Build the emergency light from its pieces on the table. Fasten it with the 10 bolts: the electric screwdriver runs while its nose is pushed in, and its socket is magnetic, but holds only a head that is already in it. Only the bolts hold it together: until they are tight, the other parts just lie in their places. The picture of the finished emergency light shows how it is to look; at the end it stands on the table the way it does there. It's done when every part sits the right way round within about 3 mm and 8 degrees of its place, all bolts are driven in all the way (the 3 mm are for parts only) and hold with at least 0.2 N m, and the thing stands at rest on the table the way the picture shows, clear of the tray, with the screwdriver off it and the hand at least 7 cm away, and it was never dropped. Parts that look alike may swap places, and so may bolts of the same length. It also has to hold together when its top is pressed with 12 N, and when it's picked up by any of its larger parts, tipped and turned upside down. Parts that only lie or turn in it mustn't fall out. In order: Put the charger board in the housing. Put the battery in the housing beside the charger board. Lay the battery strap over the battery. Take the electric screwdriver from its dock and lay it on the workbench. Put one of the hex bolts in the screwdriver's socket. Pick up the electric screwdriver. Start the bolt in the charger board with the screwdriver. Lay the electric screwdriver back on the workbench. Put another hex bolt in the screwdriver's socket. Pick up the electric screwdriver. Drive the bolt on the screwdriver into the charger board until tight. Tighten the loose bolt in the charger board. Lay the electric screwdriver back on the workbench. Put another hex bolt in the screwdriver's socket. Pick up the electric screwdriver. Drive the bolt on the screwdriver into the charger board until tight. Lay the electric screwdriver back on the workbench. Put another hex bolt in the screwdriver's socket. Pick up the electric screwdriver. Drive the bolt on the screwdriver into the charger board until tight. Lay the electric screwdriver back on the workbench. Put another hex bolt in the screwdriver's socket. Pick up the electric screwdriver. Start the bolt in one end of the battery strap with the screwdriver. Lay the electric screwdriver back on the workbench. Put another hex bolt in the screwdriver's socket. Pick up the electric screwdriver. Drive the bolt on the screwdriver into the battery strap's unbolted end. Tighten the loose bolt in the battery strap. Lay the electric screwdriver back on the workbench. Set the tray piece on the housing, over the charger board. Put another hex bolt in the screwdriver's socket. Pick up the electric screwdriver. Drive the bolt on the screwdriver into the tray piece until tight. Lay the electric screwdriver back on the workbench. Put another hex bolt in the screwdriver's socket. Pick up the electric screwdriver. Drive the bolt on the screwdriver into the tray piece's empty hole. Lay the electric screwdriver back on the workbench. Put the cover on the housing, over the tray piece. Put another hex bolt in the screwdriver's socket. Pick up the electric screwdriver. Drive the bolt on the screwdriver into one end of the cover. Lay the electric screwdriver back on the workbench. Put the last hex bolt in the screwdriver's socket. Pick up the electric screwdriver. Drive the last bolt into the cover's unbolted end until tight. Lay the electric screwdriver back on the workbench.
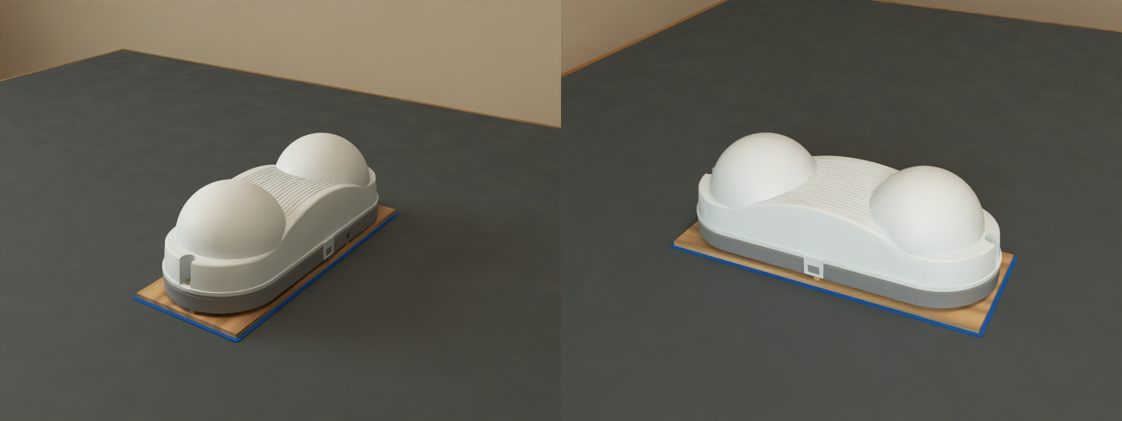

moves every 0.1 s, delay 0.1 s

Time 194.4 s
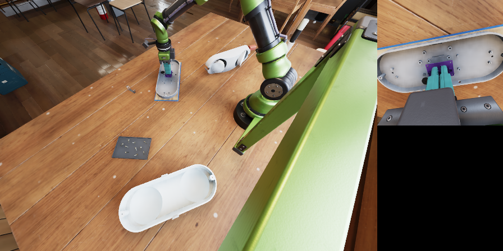C562 R472620398501600500498500400006e532524368

R500512500
R501510500500500499500
R500506500
R500503501
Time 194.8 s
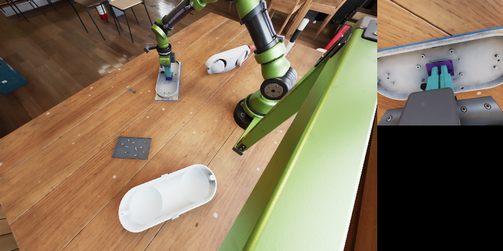C562 R472625398502600500498500400006e530526369

hold
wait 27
R500501500
R500500500500501500500
hold
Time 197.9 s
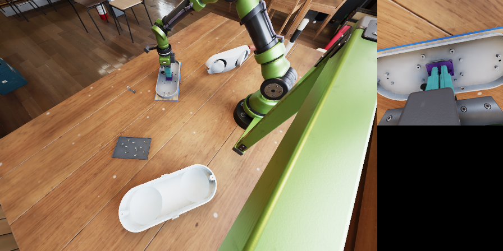C562 R472625398502600500498500400006e530527369

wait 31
R499500500
hold
hold
hold
hold
hold
hold
hold
hold
hold
hold
hold
hold
hold
hold
hold
hold
hold
hold
hold
hold
hold
hold
hold
hold
hold
hold
hold
hold
hold
hold
R500501500500499500515
R500501500500499500509
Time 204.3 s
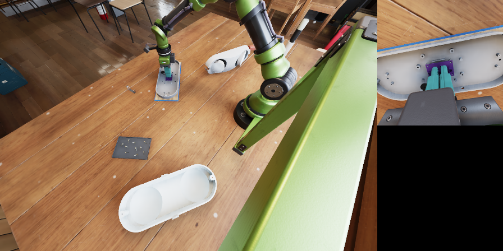C562 R471625398502600500497500400006e530527369

hold
hold
hold
hold
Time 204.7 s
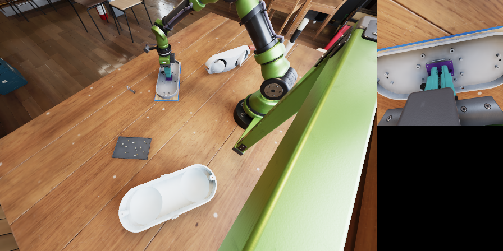C562 R471626398502600500498500400015e530527369

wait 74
R500498499
R500494499
R500488500
R499481501
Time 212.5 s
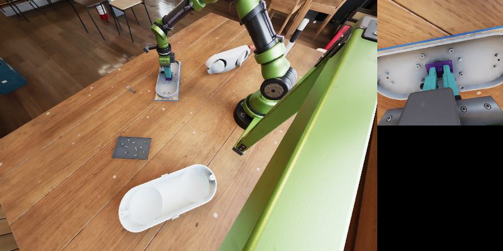C562 R472625398502600500498500400015e530526369

R500477501
R503475502
R508474505501500500500
R517474509501499500500
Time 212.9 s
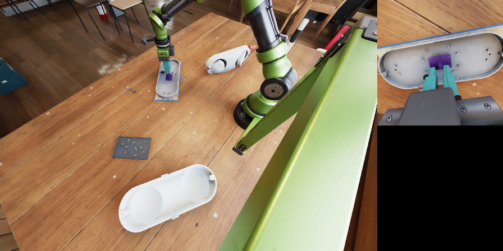C562 R472615399501600500498500400015e533523366

R527476513501498499500
R535479518502498499500
R540482521503498499540
R544485524503498498540
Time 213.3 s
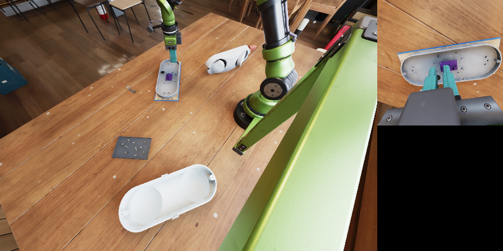C562 R483604404502600503501503400015e542515364

R545488526502497498540e525489499
R545490527502497498540
R545491527503497497526
R544492526503497497500
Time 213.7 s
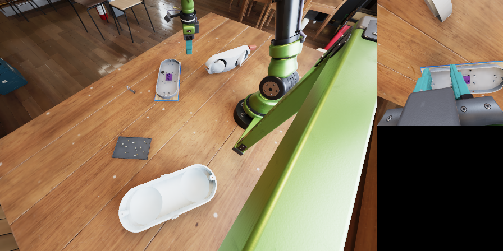C562 R503598416504600507505507400046e553510363

R545494525502497497500
R546494526502497497500
R546495526502497496500
R546496526502498496500
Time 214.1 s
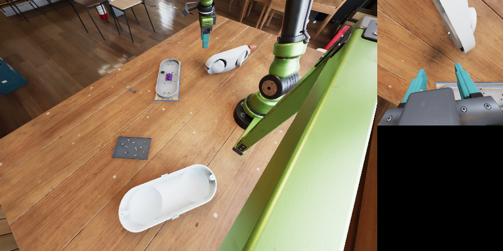C562 R523595427507599511510510401058e559508362

R546498526502497496500
R547501526501497496500
R548503525501497496500
R548505525501497495500e511504513
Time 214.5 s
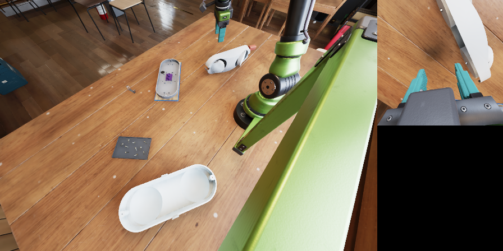C562 R544594439513598514515512402058e564508365

R548506525501497495500
R547508524500497495500
R547510524500497495500
R545511524500497495500
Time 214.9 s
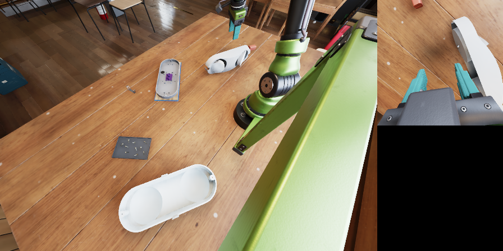C562 R566597450519597515521511403058e568511371

R544511524499497495500
R545513524499497495500
R546516523499497494500
R544518523499497494500
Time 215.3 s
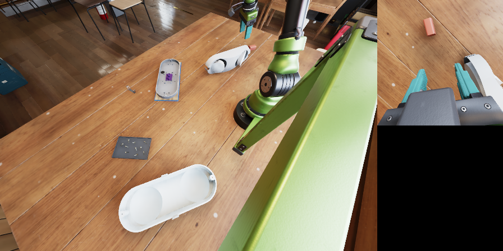C562 R586602461525596515526508404058e572517381

R540518521499498495500e515521523
R536519518499498496500
R530518516499498497500
R523515513499498497500
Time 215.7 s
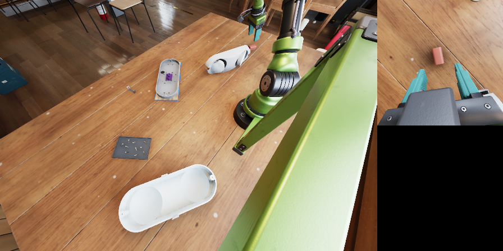C562 R604611470532594513530503405058e578526391

R517512509499499498500
R511508506
R506505504500500499500
R502502502
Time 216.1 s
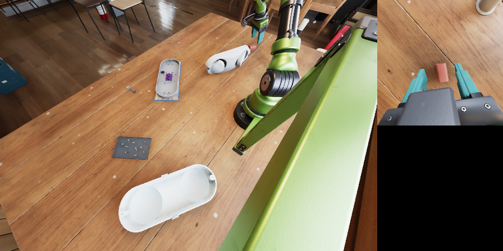C562 R612616474535593512532501405058e581533396

hold
hold
hold
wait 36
R500500500500502500500
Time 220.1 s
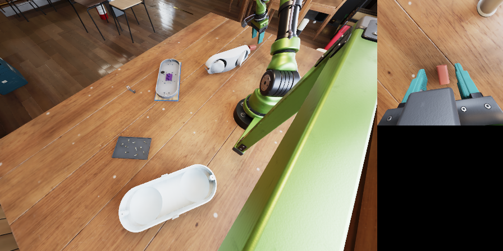C562 R613617475535593512532501405058e581533397

R500501500501507502500
R499501499502513504500
R499500498502520505500
R498501498503526506500
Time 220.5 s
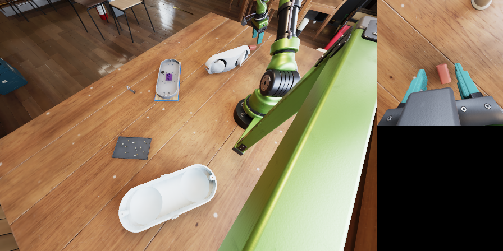C562 R613617474533594509517503402058e581534398

R497502498504529507500
R498501498504531508500
R498501498504531508500
R498501498504531507500
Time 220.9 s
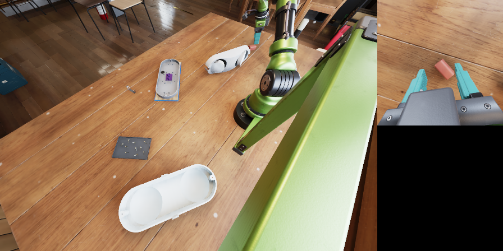C562 R612618473525597501471508405058e581538400

R497501499503531508500
R497501499503531508500
R497501500504531508500
R497501500504530507500
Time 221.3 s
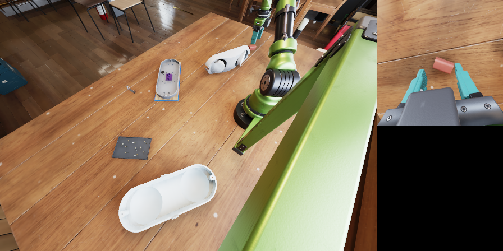C562 R610618473512599497429507430058e583541402

R498500500504528507500
R498500500503524506500
R499501500502517504500
R499501500501510502500
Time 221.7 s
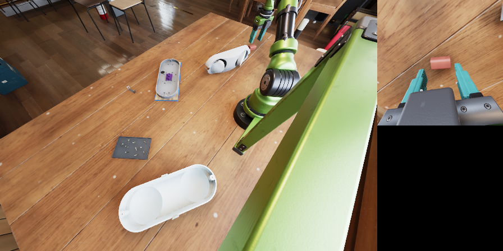C562 R609618473502600500407501463058e585542402

R500500500501504501500
hold
R500500500500500500500
hold
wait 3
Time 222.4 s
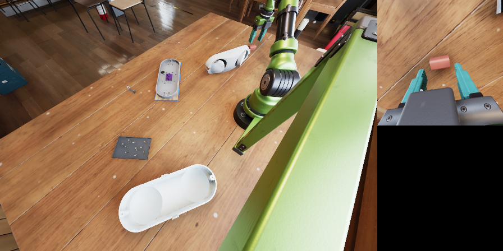C562 R609618473500600501405500469058e585541401

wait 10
R500502500
R500507500e496504502
R500512500
R500517500
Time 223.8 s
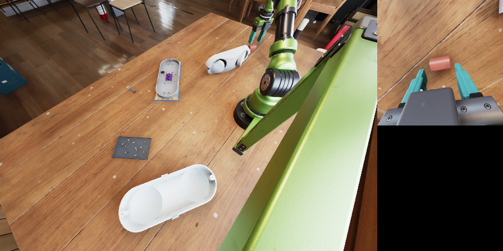C562 R609620473500600501405500469058e585542402

R500520500e497509505
R500519500
R500514500500499500500
R500510500
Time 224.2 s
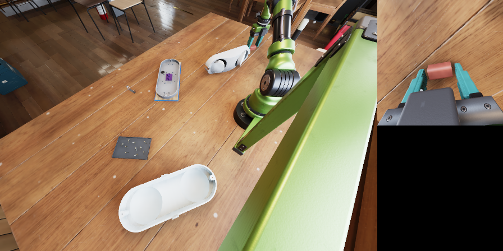C562 R609628473500600500405500469058e584545404

R500506500
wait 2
R500500500500500500460
R500500500500500500460
R500500500500500500460
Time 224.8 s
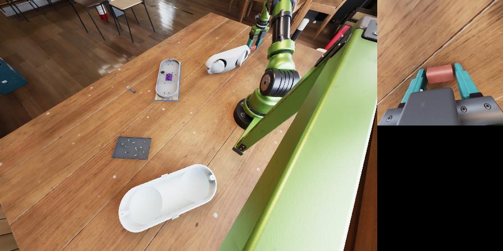C562 R609631473500600500405500468058e584547404

hold
R500500500500500500460
R500500500500500500490
R500500500500500500490
R500500500500500500490
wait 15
R500499500
R500495500
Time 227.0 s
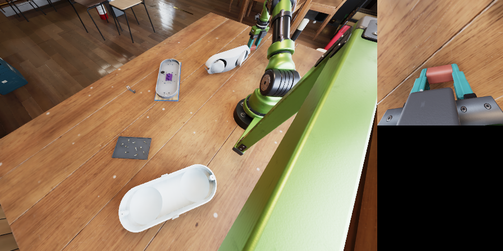C562 R609631473500600500405500468046e584547404

R500491500
R498486500500499500500
R496482498500496500500
R491481496500491500500
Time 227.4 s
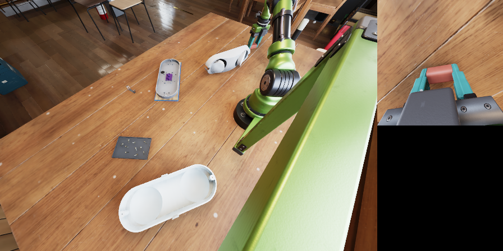C562 R609627473500600501405500468046e583545404

R485483495500485500500
R478486493499478500500
R472490490499473500500
R469493488500470500500
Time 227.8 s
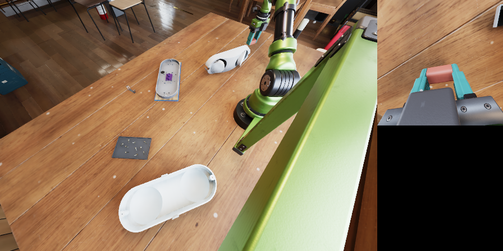C562 R602619471500600500415500447046e580538400

R467496487500469500500
R467499487500468500500
R467501488500468500500
R468504488499469500500
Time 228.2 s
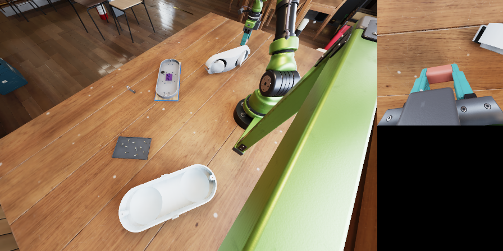C562 R588618465500600501449501414046e575530394

R469508489499470500500
R473511490500474500500
R477513492500479501500
R484515494500485501500e501502502
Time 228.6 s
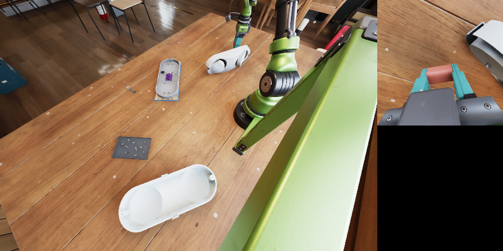C562 R575621460500600501492501400046e572527392

R491517496500491500500
R496517499
R498515500500499500500
R500509500
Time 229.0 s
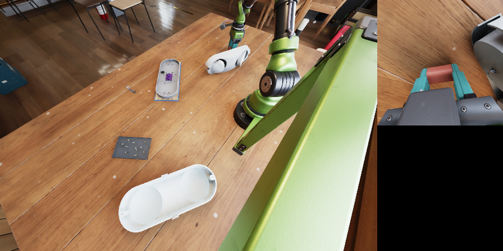C562 R570628458500600500508500400046e571528393

R500505500
hold
hold
hold
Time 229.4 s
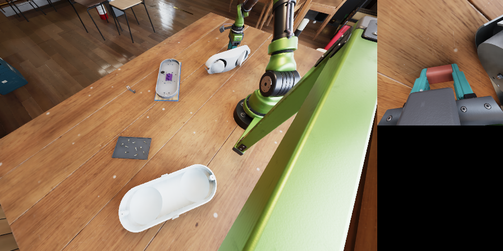C562 R570631459500600500509500400046e571529394

hold
hold
hold
hold
R500501500500500500514
R500501500500500500512
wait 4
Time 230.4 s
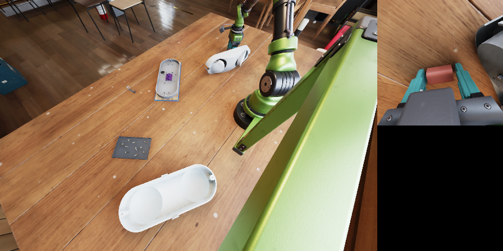C562 R570631458500600500509500400058e571530394

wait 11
R500499500
R500496500
R500492500
R500486500
